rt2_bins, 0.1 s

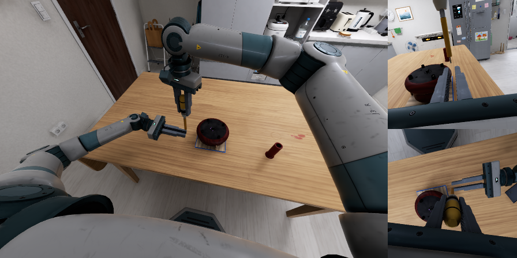R 508 136 1070, 1 0 -100, 35 94 0, 29. L 508 148 910, 0 -99 -11, -100 0 0, 14. Base. Camera 130 18 1439, 61 12 -78, 20 -98 0

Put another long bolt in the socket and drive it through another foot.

0 134 122 126 128 128 128 216 128 134 128 130 127 128 228 128 128 128
